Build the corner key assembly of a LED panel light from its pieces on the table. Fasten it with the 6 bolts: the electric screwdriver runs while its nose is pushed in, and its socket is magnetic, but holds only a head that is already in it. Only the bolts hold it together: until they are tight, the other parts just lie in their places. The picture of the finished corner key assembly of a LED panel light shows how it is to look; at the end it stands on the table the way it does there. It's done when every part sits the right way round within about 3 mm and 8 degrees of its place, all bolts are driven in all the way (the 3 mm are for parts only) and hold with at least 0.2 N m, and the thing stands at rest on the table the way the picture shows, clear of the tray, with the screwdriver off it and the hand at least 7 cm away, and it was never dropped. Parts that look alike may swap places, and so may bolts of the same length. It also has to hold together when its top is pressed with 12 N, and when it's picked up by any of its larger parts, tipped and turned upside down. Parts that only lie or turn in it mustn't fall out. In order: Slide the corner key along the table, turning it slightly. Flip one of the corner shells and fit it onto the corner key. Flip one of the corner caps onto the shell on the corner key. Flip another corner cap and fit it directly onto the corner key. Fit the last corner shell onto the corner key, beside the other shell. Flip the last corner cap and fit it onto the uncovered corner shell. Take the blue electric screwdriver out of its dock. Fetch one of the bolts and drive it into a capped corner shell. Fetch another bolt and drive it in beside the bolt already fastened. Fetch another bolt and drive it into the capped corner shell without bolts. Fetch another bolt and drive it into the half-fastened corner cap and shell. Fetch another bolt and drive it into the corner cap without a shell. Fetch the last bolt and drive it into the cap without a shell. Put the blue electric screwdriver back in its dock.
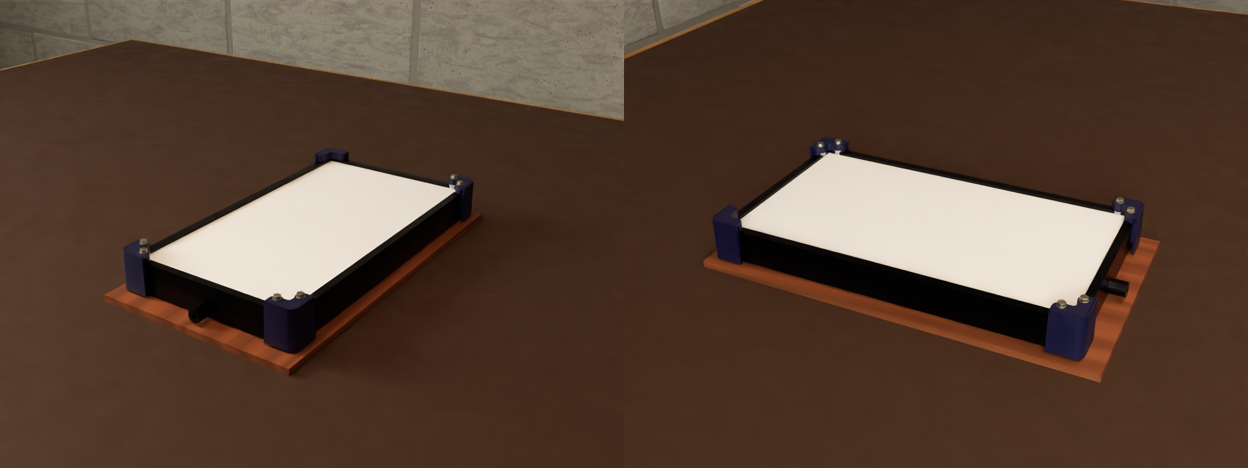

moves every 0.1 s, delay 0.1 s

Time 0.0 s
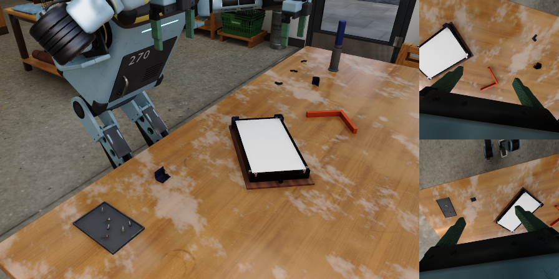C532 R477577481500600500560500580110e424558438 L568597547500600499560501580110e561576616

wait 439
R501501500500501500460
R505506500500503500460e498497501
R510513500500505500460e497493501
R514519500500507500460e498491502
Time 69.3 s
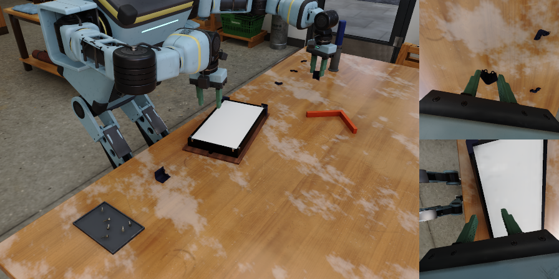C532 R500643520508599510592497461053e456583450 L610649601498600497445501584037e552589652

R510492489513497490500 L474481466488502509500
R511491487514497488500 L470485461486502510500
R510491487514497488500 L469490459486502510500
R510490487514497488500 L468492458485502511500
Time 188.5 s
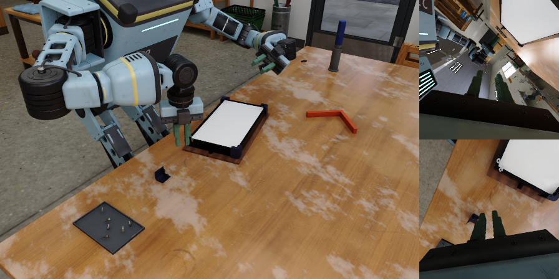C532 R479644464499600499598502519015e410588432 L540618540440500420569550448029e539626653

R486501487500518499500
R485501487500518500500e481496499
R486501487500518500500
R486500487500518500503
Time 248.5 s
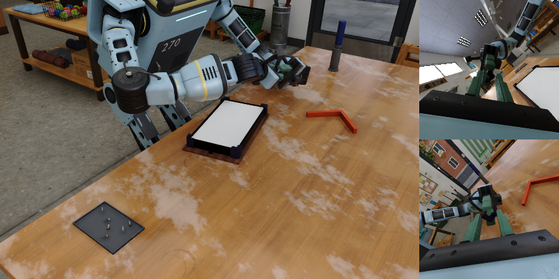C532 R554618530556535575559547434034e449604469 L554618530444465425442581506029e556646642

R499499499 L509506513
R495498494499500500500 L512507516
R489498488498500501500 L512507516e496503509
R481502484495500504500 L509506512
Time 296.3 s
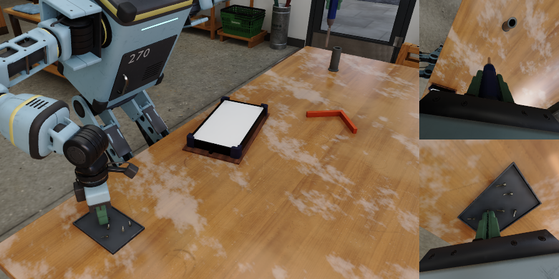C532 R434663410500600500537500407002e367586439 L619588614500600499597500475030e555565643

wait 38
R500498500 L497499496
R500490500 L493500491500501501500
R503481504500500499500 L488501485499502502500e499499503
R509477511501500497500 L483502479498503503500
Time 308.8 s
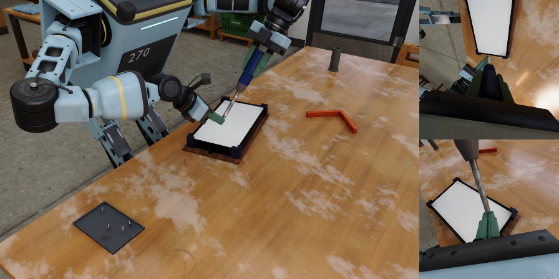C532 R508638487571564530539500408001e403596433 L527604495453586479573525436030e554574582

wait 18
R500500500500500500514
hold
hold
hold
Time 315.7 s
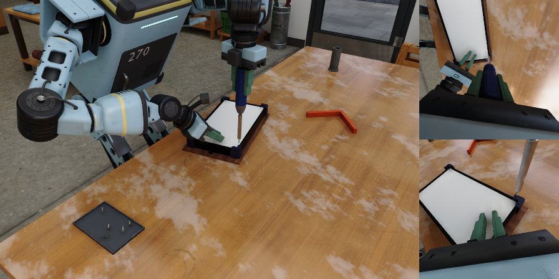C532 R507653488571564530539500408015e402603435 L520609475500600500571500430030e529563552

L501503500
L501504500
L501503500
L501502500
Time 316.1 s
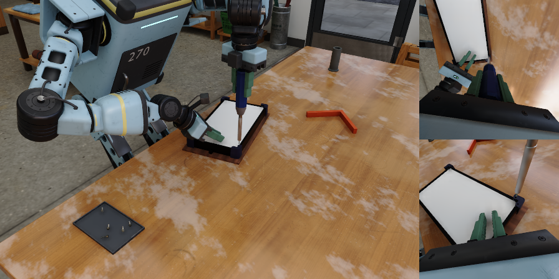C532 R507653488571564530539500408015e402603435 L521611475500600500571500430030e529564552

L501502501
L500502501
L500501500
L500501500
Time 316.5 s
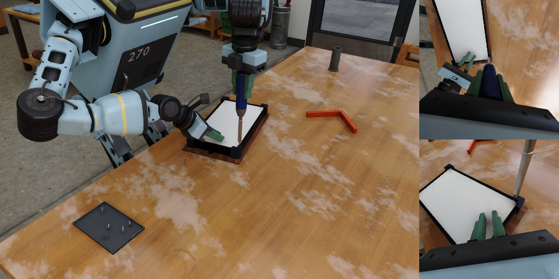C532 R507653488571564530539500408015e402603435 L521612476500600500571500430030e530564552

L500502500e501498501
hold
L500504499
L500505500
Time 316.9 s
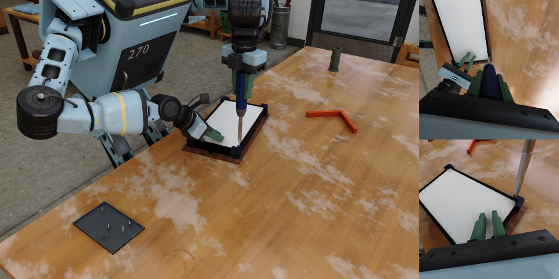C532 R507653488571564530539500408015e402602435 L521612475500600500571500430030e530564552

R500500500500500500500 L500499500
hold
hold
hold
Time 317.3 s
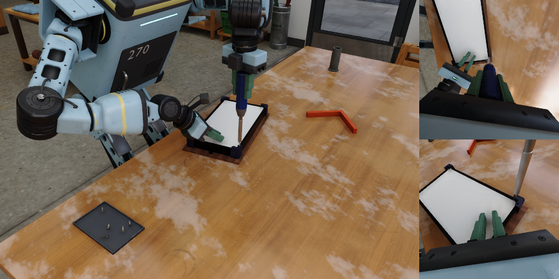C532 R507653488571564530539500408015e402602435 L521612476500600500571500430030e530564552

hold
hold
hold
L500501499
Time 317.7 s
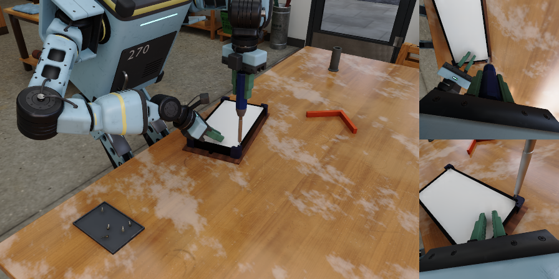C532 R507653488571564530539500408015e402602435 L521612476500600500571500430030e530563552

hold
hold
hold
hold
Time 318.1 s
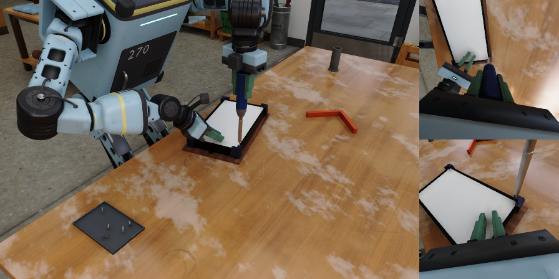C532 R507653488571564530539500408015e402602435 L521612475500600500571500430030e529564552

hold
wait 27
L500500500
R500501499 L500498500
L500497500499500501500
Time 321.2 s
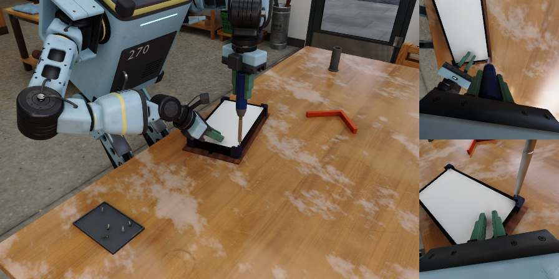C532 R507653488571564530539500408015e402602435 L521612475500600500571500430030e530563552

R500501500 L500497501
L500499501
L500500500
L500501500
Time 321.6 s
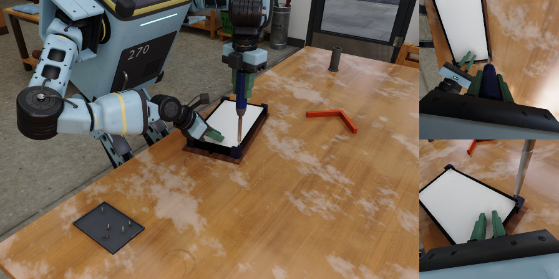C532 R507653488571564530539500408015e402602435 L521612476499600499571500430030e530563552

L500501500
L500501500
L500501500
L500501500
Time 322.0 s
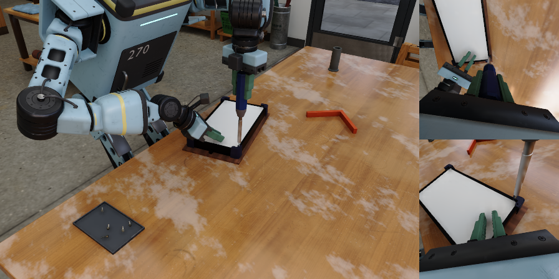C532 R507653488571564530539500408015e402602435 L521613476499600499571500430030e530564552

L500502501
L500502501
L499502500
L499501500
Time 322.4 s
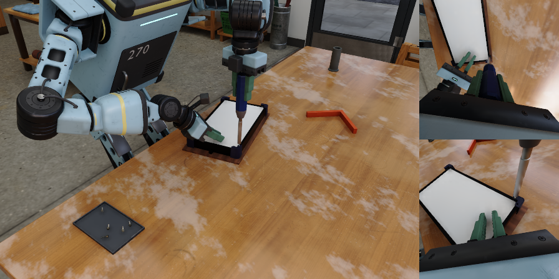C532 R507653488571564530539500408015e402602435 L521614476499600499571500430030e531565553

L499501500
hold
L500500499
L501500500
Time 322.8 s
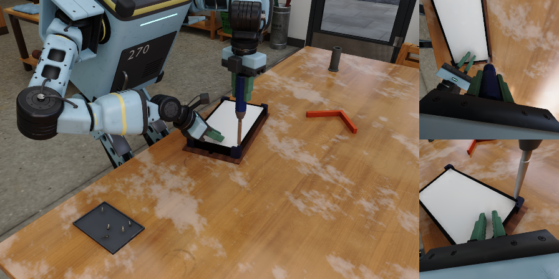C532 R507653488571564530539500408015e402602435 L521614476499600499571500430030e531565553

L501500501
L501500502
L500500501
hold
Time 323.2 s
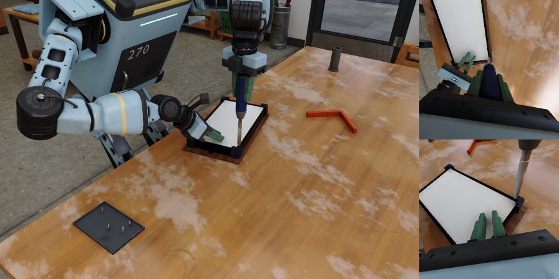C532 R507653488571564530539500408015e402602435 L521614476499600498571500430030e531565553

hold
L500500500
hold
hold
L500500500
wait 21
L500502500
L500503500
L500504500
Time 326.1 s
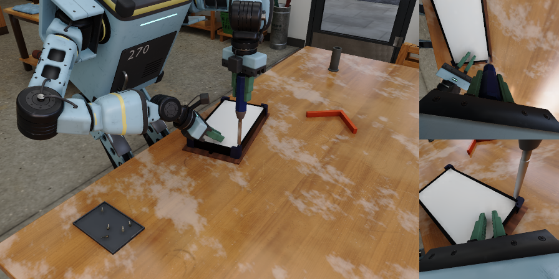C532 R507653488571564530539500408015e402602435 L521614476499600499571500430030e531565553

L500505500
hold
hold
hold
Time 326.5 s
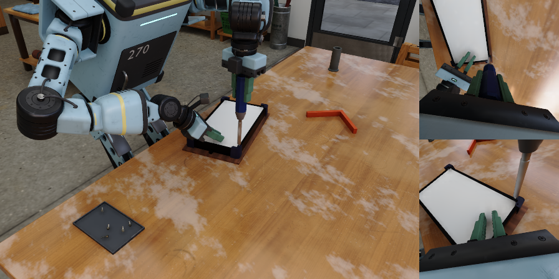C532 R507653488571564530539500408015e402602435 L521615476499600499571500430030e531565553

hold
hold
hold
L500504500
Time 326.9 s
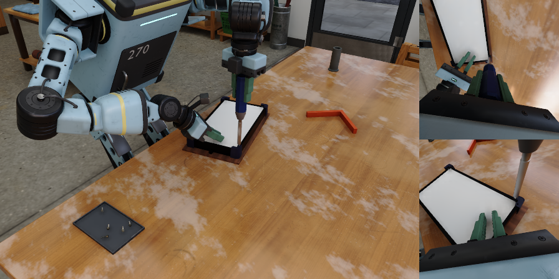C532 R507653488571564530539500408015e402602435 L521615476499600499571500430030e531565553

hold
hold
hold
hold
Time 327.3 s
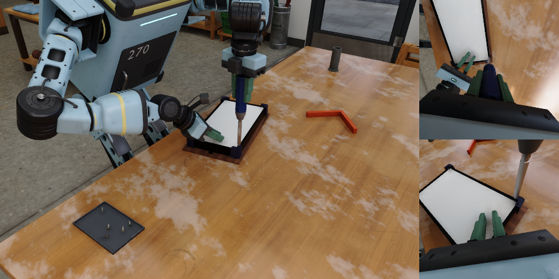C532 R507653488571564530539500408015e402602435 L521615476499600499571500430030e531565553

hold
hold
hold
hold
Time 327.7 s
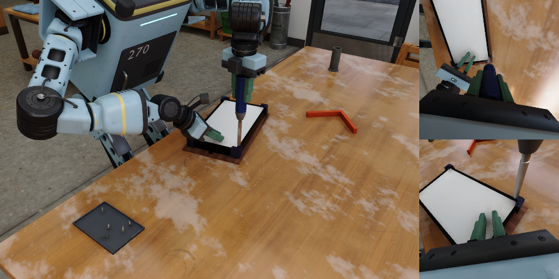C532 R507653488571564530539500408015e402602435 L521615476499600499571500430030e531565553

L500504500
hold
hold
hold
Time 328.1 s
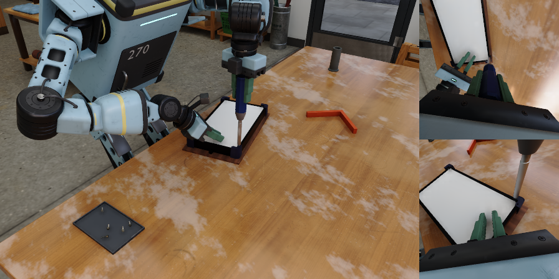C532 R507653488571564530539500408015e402602435 L521615476499600499571500430030e531566553

hold
L500504500
hold
hold
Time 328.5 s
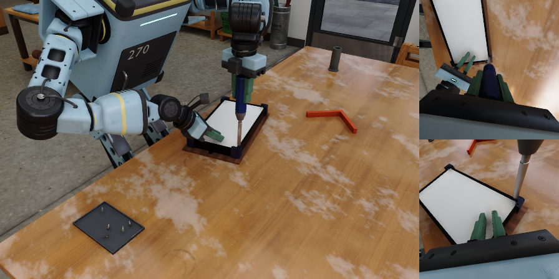C532 R507653488571564530539500408015e402602435 L521615476499600499571500430030e531566553

hold
hold
hold
hold
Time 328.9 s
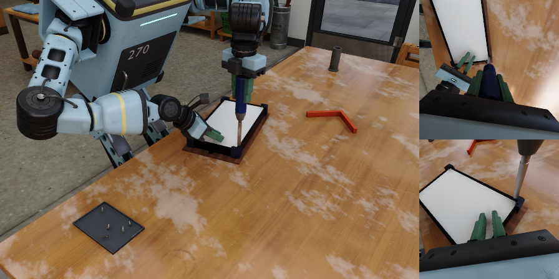C532 R507653488571564530539500408015e402602435 L521615476499600499571500430030e531566553

hold
hold
hold
L500504500
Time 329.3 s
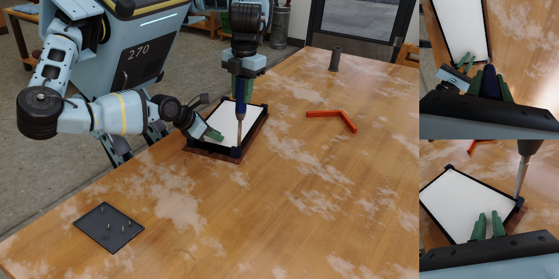C532 R507653488571564530539500408015e402602435 L521615476499600499571500430030e531566553

hold
hold
hold
hold
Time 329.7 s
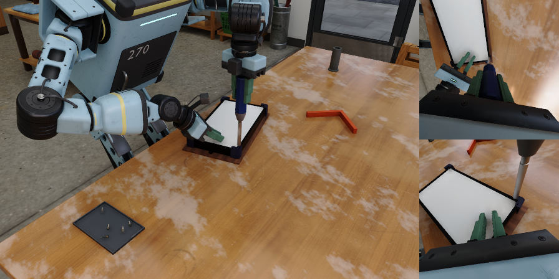C532 R507653488571564530539500408015e402602435 L521616476499600499571500430030e531566553

hold
hold
hold
L501504500
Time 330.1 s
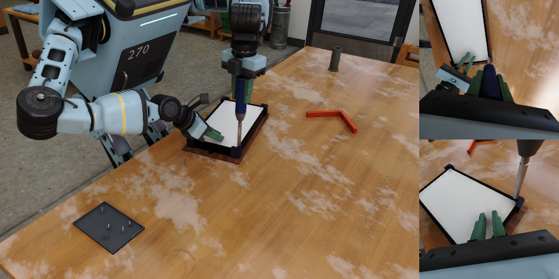C532 R507653488571564530539500408015e402602435 L521616476499600499571500430030e531566553

hold
hold
L500504500
hold
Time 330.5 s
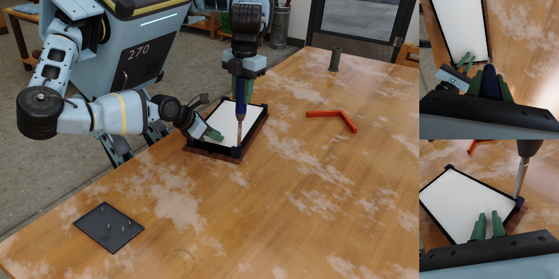C532 R507653488571564530539500408015e402602435 L521616476499600499571500430030e531566553

hold
hold
hold
hold
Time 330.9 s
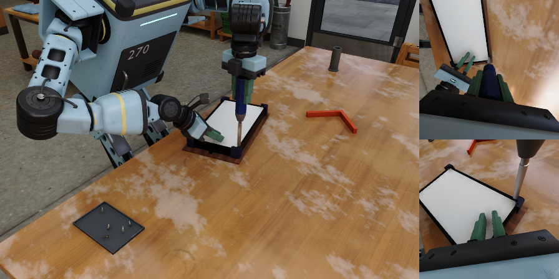C532 R507653488571564530539500408015e402602435 L521616476499600499571500430030e531566553

hold
hold
hold
hold
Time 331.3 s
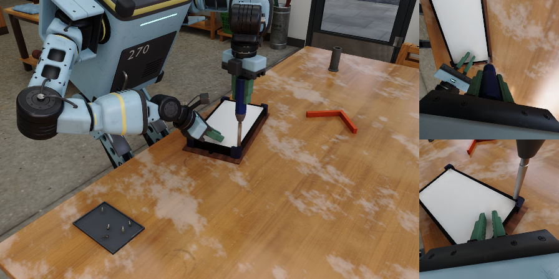C532 R507653488571564530539500408015e402602435 L521616476499600499571500430030e531566553

hold
L500503500500501500500
hold
hold
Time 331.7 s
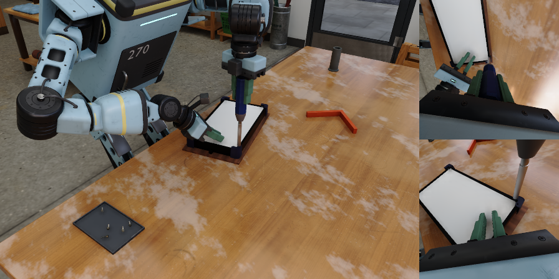C532 R507653488571564530539500408015e402602435 L521616476499600499571500430030e531566553

hold
hold
hold
hold
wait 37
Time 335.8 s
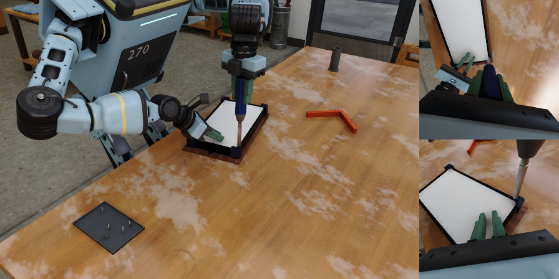C532 R507653488571564530539500408015e402602435 L521616476499600499571500430030e531566553

hold
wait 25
L500501500
L500498500
L500493500
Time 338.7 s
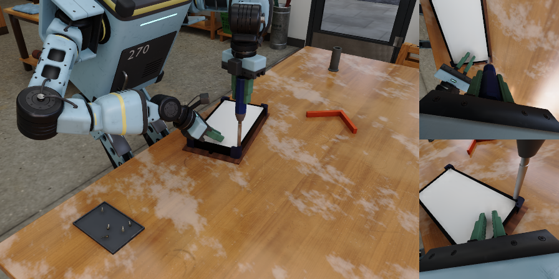C532 R507653488571564530539500408015e402602435 L521615476499600499571500430030e531566553

L500487500
L500480500
L500479500
R500497500 L500481500
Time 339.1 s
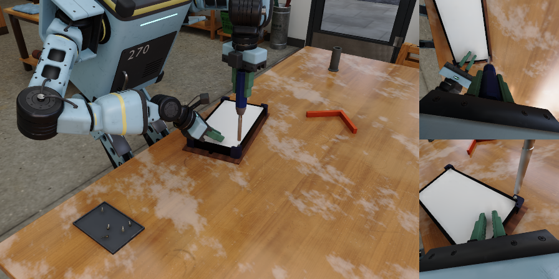C532 R507653488571564530539500408015e402602435 L521609476499600499571500429030e530563552

R500490500 L500487500
R498482497501501501500 L500492500e498493500
R493479491502503504500
R488483484504506507500
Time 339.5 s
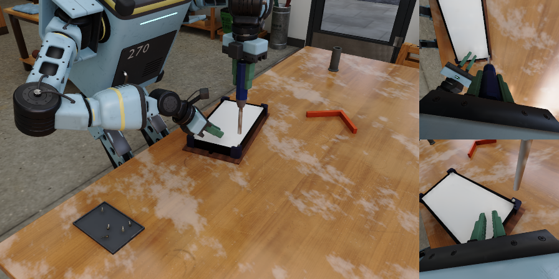C532 R507648487570564530538501407015e401600435 L521604476499600499571500430030e529560552

R482491479506509510500
R480496475507510511500
R478501474507511512500
R478502473507512512500 L500499500
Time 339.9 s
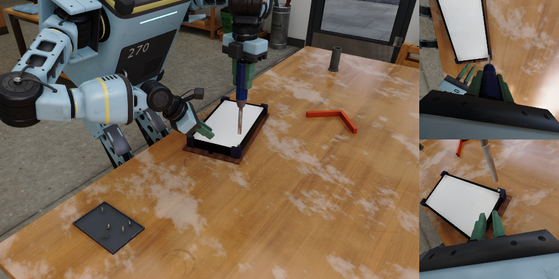C532 R497645475563573526521517404015e392591434 L521605476499600499571500430030e529560552

R478502473506512512500
R477502473506512512500
R477501474505512512500
R478501473505513512500
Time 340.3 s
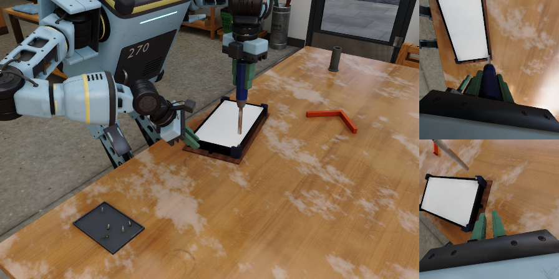C532 R488645465555580523502527404015e385589434 L521605476499600499571500430030e529560552

R478502472505514512500
R477503472504514511500
R477502473503514511500
R476501473503514511500
